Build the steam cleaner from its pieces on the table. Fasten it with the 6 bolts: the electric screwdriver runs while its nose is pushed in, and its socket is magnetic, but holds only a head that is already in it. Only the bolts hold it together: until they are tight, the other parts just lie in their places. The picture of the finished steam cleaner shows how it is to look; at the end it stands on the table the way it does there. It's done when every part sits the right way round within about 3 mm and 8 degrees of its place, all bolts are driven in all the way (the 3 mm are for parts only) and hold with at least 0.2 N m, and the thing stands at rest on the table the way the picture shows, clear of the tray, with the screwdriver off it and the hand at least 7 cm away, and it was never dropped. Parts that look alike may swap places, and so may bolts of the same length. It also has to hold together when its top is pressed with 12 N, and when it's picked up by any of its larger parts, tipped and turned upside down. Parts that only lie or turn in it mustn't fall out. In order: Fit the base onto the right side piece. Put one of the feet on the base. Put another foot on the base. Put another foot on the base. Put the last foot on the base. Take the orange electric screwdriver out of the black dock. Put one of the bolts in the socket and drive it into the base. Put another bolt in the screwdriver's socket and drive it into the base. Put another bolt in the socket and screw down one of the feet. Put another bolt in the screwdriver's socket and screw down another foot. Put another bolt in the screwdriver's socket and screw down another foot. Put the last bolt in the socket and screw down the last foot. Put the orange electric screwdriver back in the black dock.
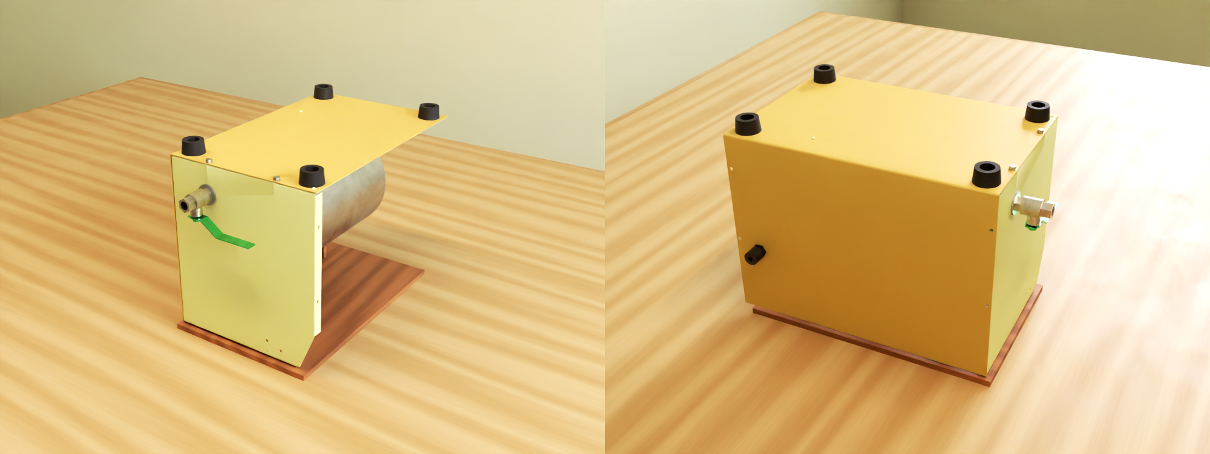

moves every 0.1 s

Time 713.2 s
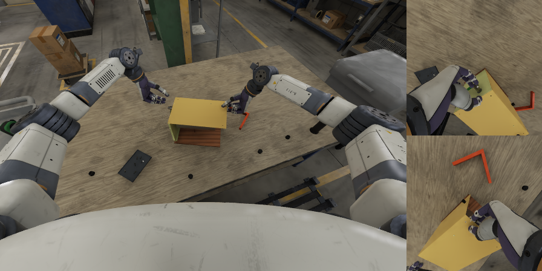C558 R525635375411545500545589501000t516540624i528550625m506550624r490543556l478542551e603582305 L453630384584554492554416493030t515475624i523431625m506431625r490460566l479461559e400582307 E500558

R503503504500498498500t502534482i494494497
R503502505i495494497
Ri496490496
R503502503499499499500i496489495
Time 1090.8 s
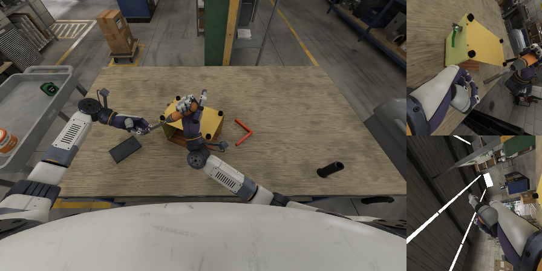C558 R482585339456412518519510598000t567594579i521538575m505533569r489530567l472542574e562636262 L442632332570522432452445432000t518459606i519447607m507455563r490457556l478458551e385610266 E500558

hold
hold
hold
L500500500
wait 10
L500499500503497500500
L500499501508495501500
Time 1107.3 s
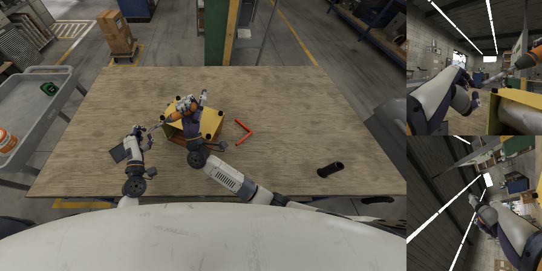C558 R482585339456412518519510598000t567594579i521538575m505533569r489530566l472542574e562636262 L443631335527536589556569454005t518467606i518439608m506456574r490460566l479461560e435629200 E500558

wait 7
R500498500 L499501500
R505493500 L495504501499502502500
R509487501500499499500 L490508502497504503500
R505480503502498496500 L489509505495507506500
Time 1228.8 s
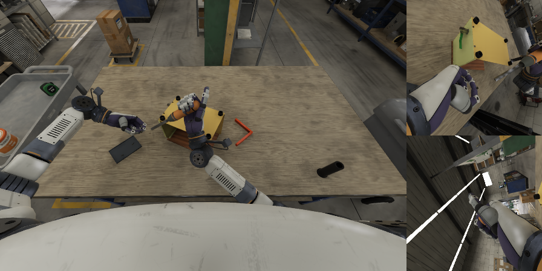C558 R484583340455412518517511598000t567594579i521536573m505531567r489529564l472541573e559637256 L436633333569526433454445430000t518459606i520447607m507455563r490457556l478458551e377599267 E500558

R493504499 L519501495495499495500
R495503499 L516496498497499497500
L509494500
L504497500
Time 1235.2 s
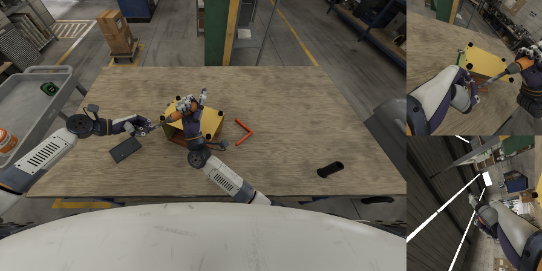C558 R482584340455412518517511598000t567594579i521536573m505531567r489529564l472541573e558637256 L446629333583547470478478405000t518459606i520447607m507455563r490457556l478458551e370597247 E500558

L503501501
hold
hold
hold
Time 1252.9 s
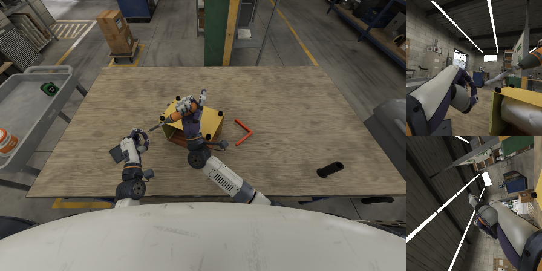C558 R482585340455413518517511598000t567594579i522536572m505531567r489529564l472541573e558637256 L440632334527537589557568454000t517458606i519448607m507456566r490458558l478459553e444629198 E500558

hold
hold
hold
hold
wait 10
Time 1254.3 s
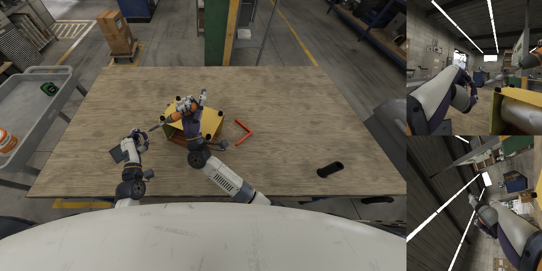C558 R482585340455413518517511598000t567594579i522536572m505531567r489529564l472541573e558637256 L440632334527537589557568454000t517458606i519448607m507456566r490458558l478459553e444629198 E500558

hold
hold
hold
hold
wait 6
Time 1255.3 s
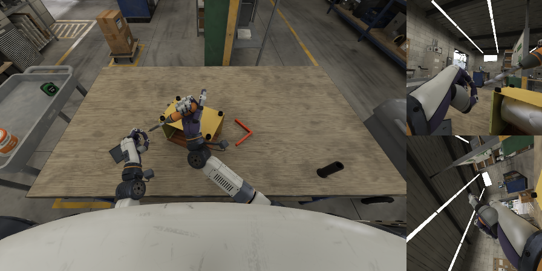C558 R482585340455413518517511598000t567594579i522536572m505531567r489529564l472541573e558637256 L440632334527537589557568454000t517458606i519448607m507456566r490458558l478459553e444629198 E500558

hold
hold
hold
hold
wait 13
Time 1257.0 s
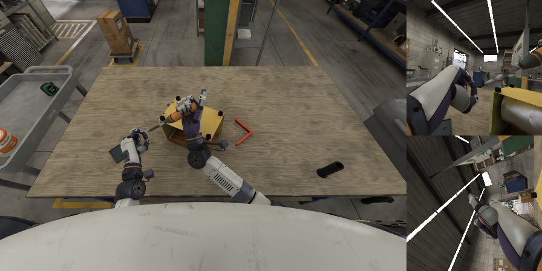C558 R482585340455413518517511598000t567594579i522536572m505531567r489529564l472541573e558637256 L440632334527537589557568454000t517458606i519448607m507456566r490458558l478459553e444629198 E500558

hold
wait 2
R503496500500500500500 L500499503499502501500
R508491502500500499500 L500497508497504504500
R508483506501499497500 L500494514495507507500
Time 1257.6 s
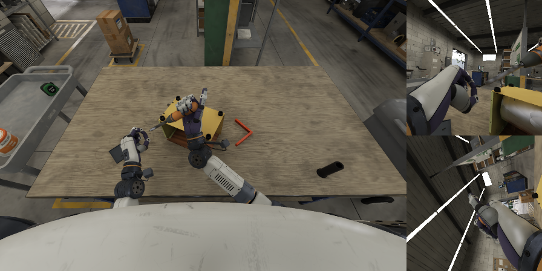C558 R483584340454413518517511598000t567594579i522536572m505531567r489529564l472541573e559637256 L440631335529540587554569451000t517458606i519448607m507456566r490458558l478459553e442629200 E500558

R503477510501498494500 L500492519493509509500
R495471515502498492500 L500490521492511510500
R489470519502498489500 L501488522492512511500
R486471521503497488500 L501487522492512511500
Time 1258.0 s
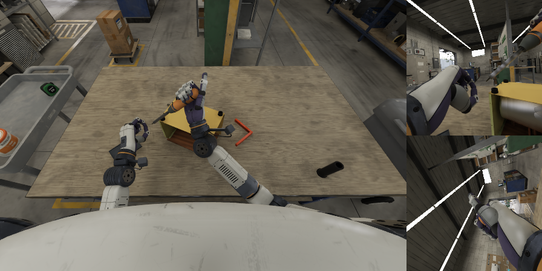C558 R482574345445418514516507599000t567594579i522536572m505531567r489529564l472541573e558636261 L441628343534552578537569438000t517458606i519448607m507456566r490458558l478459553e432633209 E500558

R487474521503497488500 L500485523492512511500
R489477521502497488500 L500483524491512511500
R488479521502497487500 L501483524491512511500
R487482520502497487500 L501483523491511511500
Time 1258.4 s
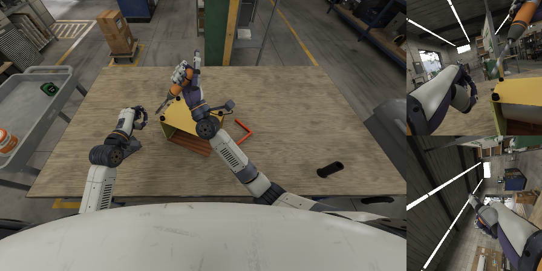C558 R476565353431428509512501599000t567594579i522536572m505531567r489529564l472541573e556633270 L441623351537566565515565425000t517458606i519448607m507456566r490458558l478459553e416633225 E500558

R488483520503497487500 L501483523492511511500
R488487520502497488500 L502483523492512510500
R488488521502497487500 L502484523492512511500
R486491521502497487500 L502486523491512511500
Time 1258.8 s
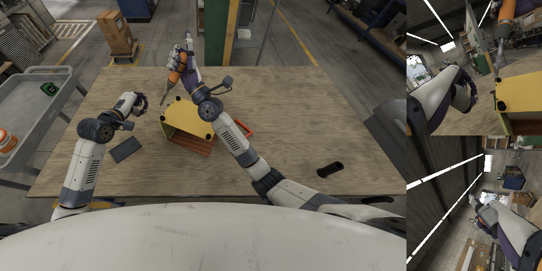C558 R471560360421439504508496600000t567594579i522536572m505531567r489529564l472541573e555628282 L441617359536577553496558418000t517458606i519448607m507456566r490458558l478459553e400627244 E500558

R486493521503497487500 L501488522491512511500
R486495521503497487500 L501488523491512511500
R487497521503497487500 L501490523492512511500
R487500520503496487500 L502493523492512511500
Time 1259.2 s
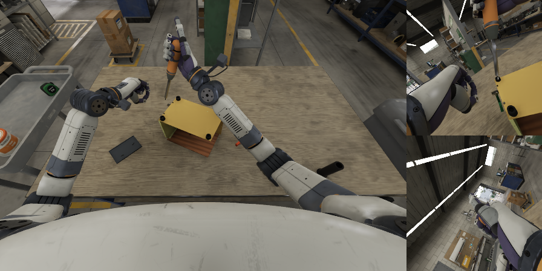C558 R464558369411455497501490600000t567594579i522536572m505531567r489529564l472541573e560618296 L442613369529589535472543414000t517458606i519448607m507456566r490458558l478459553e391616263 E500558

R487503521502496487500 L502496522492512511500
R487506522502497487500 L502499522492511511500
R487509520503497488500 L503503522492511510500
R488511519503498488500 L502507523492512510500
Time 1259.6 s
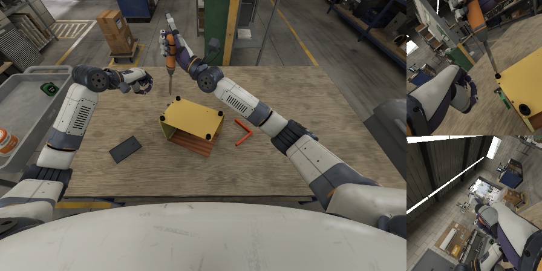C558 R458561377405470491494487599000t567594579i522536572m505531566r489529564l472541573e569598311 L442613377520596521453528416000t517458606i519448607m507456566r490458558l478459553e391608279 E500558

R489512518502498488500 L502510523491512511500
R490515514502498490500 L502513521492511511500
R494517511502499492500 L503516519493510510500
R497519506501499495500i500501495m500503493 L502517516494509508500
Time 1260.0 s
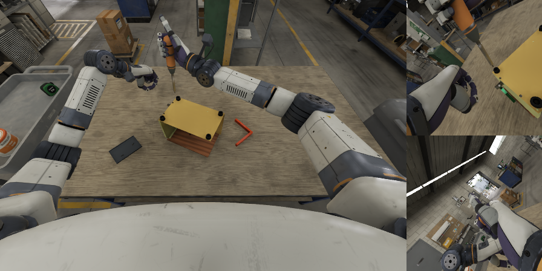C558 R455568383402483488490485598000t567595579i522536572m505531566r489529564l472541573e570582318 L442618385508599507438510423000t517458606i519448607m507456566r490458558l478459553e397601292 E500558

R498517502 L501516515495507507500
R499514500 L501513512496506506500
R499513499 L501510508497504504500
R500508499 L501505504499503503500
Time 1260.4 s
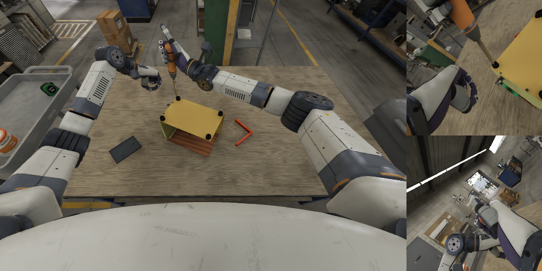C558 R454574384402484487489485598000t566595579i522536572m505531566r489529564l472541573e569582319 L442624390501600500430500428000t517458606i519448607m507456566r490458558l478459553e402597299 E500558

R500503499500500498500 L500502501500501501500
L500500500
hold
hold
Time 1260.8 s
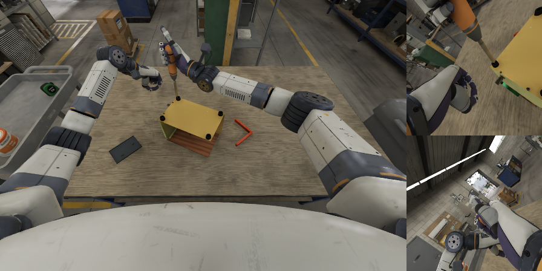C558 R454575384402486487489486598000t566595579i522536572m505531566r489529564l472541573e569582319 L442625391500600500430500429000t517458606i519448607m507456566r490458558l478459553e403597300 E500558

hold
hold
hold
hold
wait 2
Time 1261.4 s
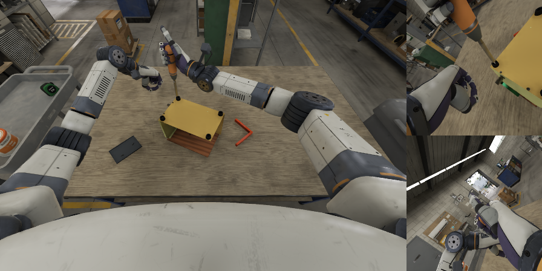C558 R454575384402486487489486598000t566595579i522536572m505531566r489529564l472541573e570582319 L442625391500600500430500429000t517458606i519448607m507456566r490458558l478459553e403597300 E500558

hold
hold
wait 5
R502499502
R503499503
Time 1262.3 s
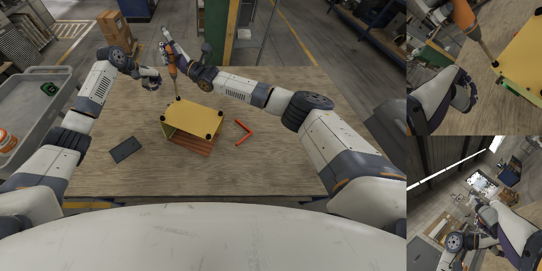C558 R455575384402486487489486598000t566595579i522536572m505531566r489529564l472541573e570582319 L442625391500600500430500429000t517458606i519448607m507456566r490458558l478459553e403597300 E500558

R503500503
hold
R500502500
R500503499
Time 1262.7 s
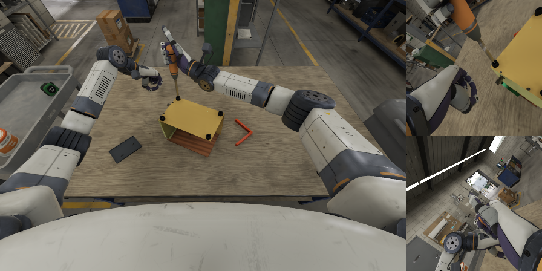C558 R455576385402486487489485598000t566595579i522536572m505531566r489529564l472541573e570581319 L442625391500600500430500429000t517458606i519448607m507456566r490458558l478459553e402597300 E500558

R499504499
R500504499
R500503499
R500502499
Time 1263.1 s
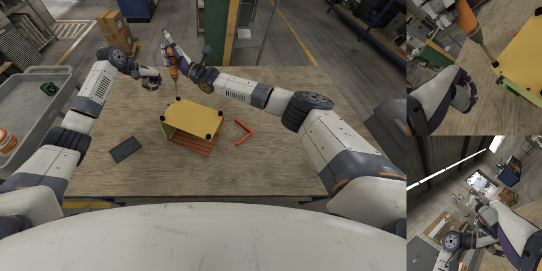C558 R455577385402486487489486598000t566595579i522536572m505531566r489529564l472541573e570582319 L442625391500600500430500429000t517458606i519448607m507456566r490458558l478459553e403597300 E500558

hold
R500501499
hold
R500502500
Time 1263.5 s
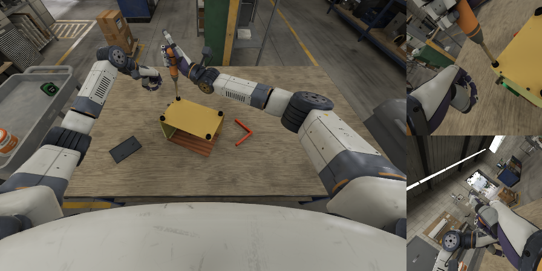C558 R455578384402486487489485598000t566595579i522536572m505531566r489529564l472541573e569582319 L442625391500600500430500429000t517458606i519448607m507456566r490458558l478459553e402597300 E500558

R500499500
hold
Rr500503494
hold
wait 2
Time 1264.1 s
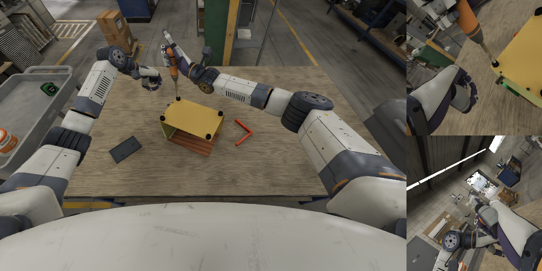C558 R455578384402486487489486598000t566595579i522536572m505531566r489528564l472541573e569582319 L442625391500600500430500429000t517458606i519448607m507456566r490458558l478459553e403597300 E500558

hold
R500499500
R500498500
R500497500
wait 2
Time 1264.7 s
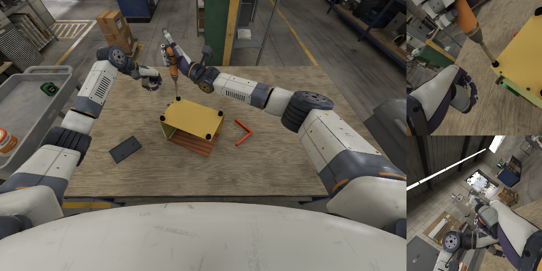C558 R455577385402486487489486598000t566595579i522536572m505531566r489528564l472541573e569582319 L442625391500600500430500429000t517458606i519448607m507456566r490458558l478459553e402597300 E500558

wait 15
R500500500
R500501500
hold
R500501500
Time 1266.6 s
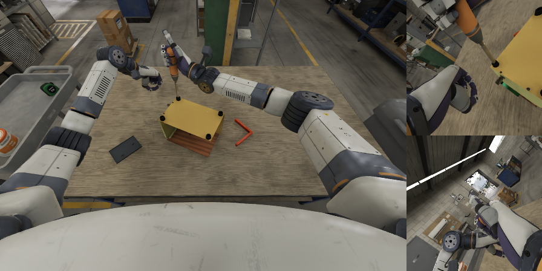C558 R455578385402486487489486598000t566595579i522536572m505531566r489528564l472541573e569582319 L442625391500600500430500429000t517458606i519448607m507456566r490458558l478459553e402597300 E500558

hold
R499501500
R500499500
hold
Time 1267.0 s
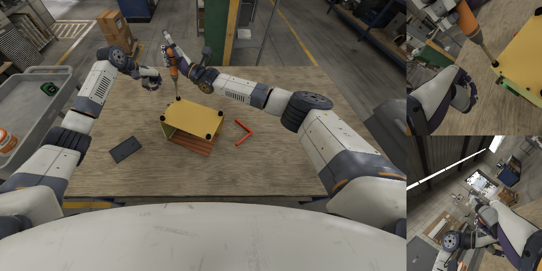C558 R455578385402486487489486598000t566595579i522536572m505531566r489528564l472541573e569582319 L442625391500600500430500429000t517458606i519448607m507456566r490458558l478459553e403597300 E500558

hold
hold
hold
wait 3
R499497499
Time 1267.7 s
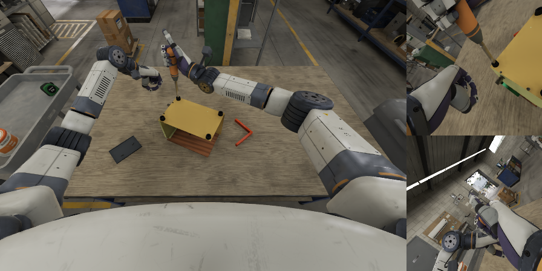C558 R455578385402486487489486598000t566595579i522536572m505531566r489528564l472541573e569582319 L442625391500600500430500429000t517458606i519448607m507456566r490458558l478459553e403597300 E500558

R499496499
hold
hold
hold
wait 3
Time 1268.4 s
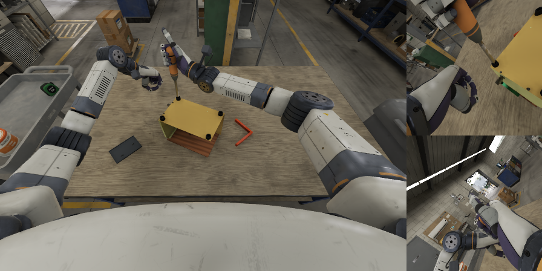C558 R455577385402486487489486598000t566595579i522536572m505531566r489528564l472541573e569582319 L442625391500600500430500429000t517458606i519448607m507456566r490458558l478459553e403597300 E500558

hold
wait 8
R501500500
R501501500
hold
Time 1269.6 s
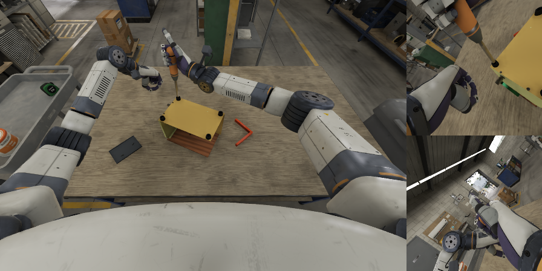C558 R455577385402486487489486598000t566595579i522536572m505531566r489528564l472541573e569582319 L442625391500600500430500429000t517458606i519448607m507456566r490458558l478459553e403597300 E500558

R501501500
R500501500
R500501500
R500501500
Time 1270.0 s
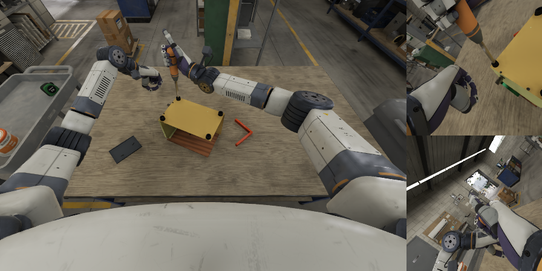C558 R455578385402486487489486598000t566595579i522536572m505531566r489528564l472541573e569582319 L442625391500600500430500429000t517458606i519448607m507456566r490458558l478459553e402597300 E500558

R500501499
hold
R500500498
R499500498
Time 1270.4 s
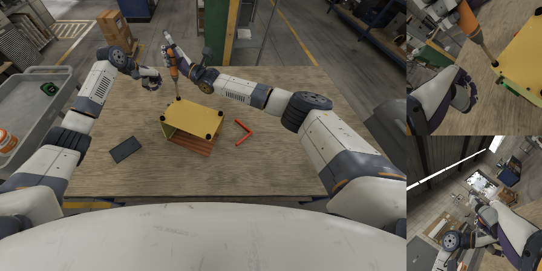C558 R455578385402486487489486598000t566595579i522536572m505531566r489528564l472541573e569582319 L442625391500600500430500429000t517458606i519448607m507456566r490458558l478459553e402597300 E500558

R499501498
hold
R499500499
R499500499
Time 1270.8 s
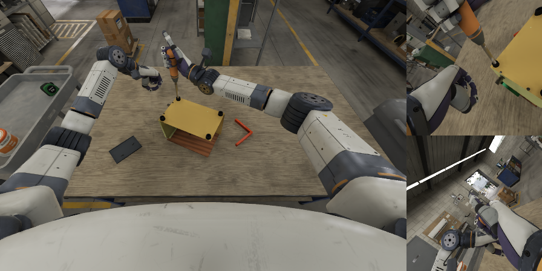C558 R455579384402486487489486598000t566595579i522536572m505531566r489528564l472541573e569583318 L442625391500600500430500429000t517458606i519448607m507456566r490458558l478459553e403597300 E500558

R500501499
R500501500
R501501500
R500501500
R500499500
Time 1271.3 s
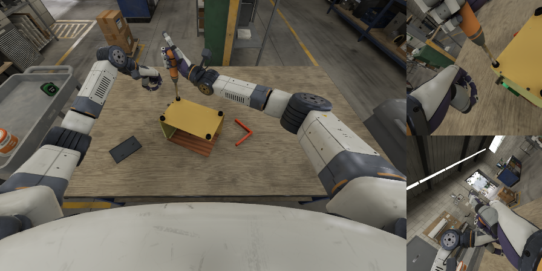C558 R455579384402486487489485598000t566595579i522536572m505531566r489528564l472541573e569583319 L442624391500600500430500429000t517458606i519448607m507456566r490458558l478459553e402597300 E500558

hold
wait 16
R500500500
hold
R499501499
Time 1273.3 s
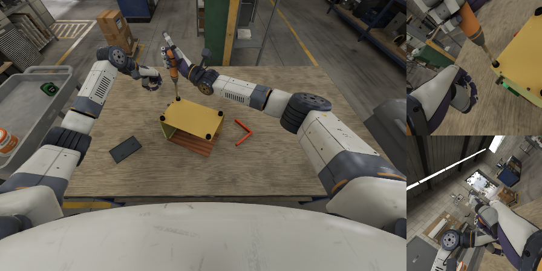C558 R455579384402486487489486598000t566595579i522536572m505531566r489528564l472541573e569583319 L442625391500600500430500429000t517458606i519448607m507456566r490458558l478459553e402597300 E500558

R499501498
R499501497500500500500
hold
R499500499
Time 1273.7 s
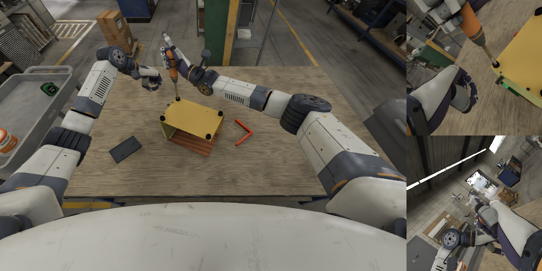C558 R454579384402486487489485598000t566595579i522536572m505531566r489528564l472541573e569584318 L442625391500600500430500429000t517458606i519448607m507456566r490458558l478459553e402597300 E500558

R498500501
R499500502
R502500502
R503499502
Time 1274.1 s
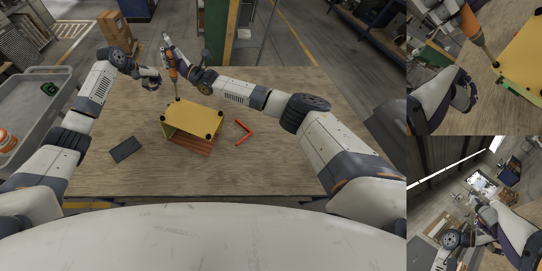C558 R454579384402486487489486598000t566595579i522536572m505531566r489528563l472541573e569583319 L442625391500600500430500429000t517458606i519448607m507456566r490458558l478459553e403597300 E500558

R503499502
R502499500
R501499498
R499499498
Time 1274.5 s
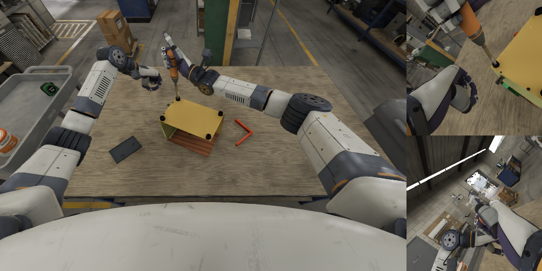C558 R455579384402485487489486598000t566595579i522536572m505531566r489528563l472541573e569583318 L442625390500600500430500429000t517458606i519448607m507456566r490458558l478459553e403597300 E500558

R498500500
R497500501
R497500501
hold
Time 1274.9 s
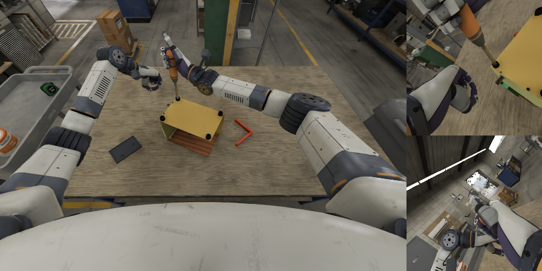C558 R454579384402486487489486598000t566595579i522536572m505531566r489528563l472541573e568583319 L442624391500600500430500429000t517458606i519448607m507456566r490458558l478459553e402597300 E500558

R499500499
R501500499
R502499499
R503500499
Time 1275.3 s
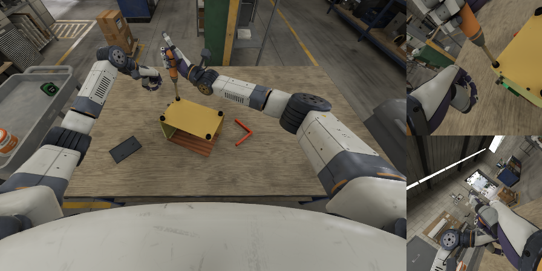C558 R454579384402486487489486598000t566595579i522536572m505531566r489528563l472541573e569583318 L442625391500600500430500429000t517458606i519448607m507456566r490458558l478459553e402597300 E500558

R503500500
R501500500
R499500500
R498500500
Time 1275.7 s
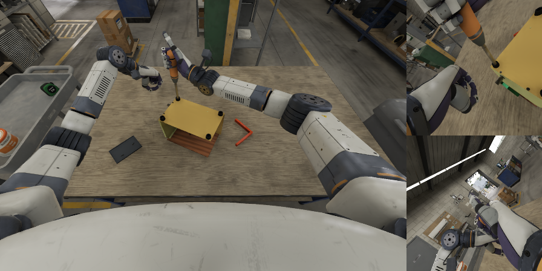C558 R455579384402485487489485598000t566595579i522536572m505531566r489528563l472541573e569583318 L442625391500600500430500429000t517458606i519448607m507456566r490458558l478459553e402597300 E500558

hold
hold
hold
hold
Re497518493
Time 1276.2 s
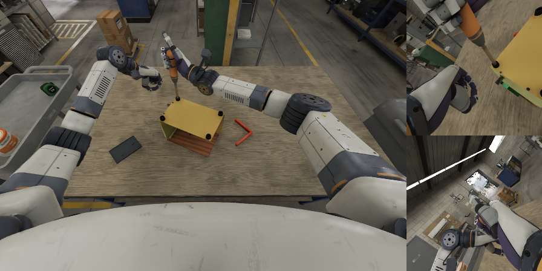C558 R454579384402486487489485598000t566595579i522536572m505531566r489528563l472541573e569583318 L442625391500600500430500429000t517458606i519448607m507456566r490458558l478459553e402597300 E500558

hold
hold
hold
hold
hold
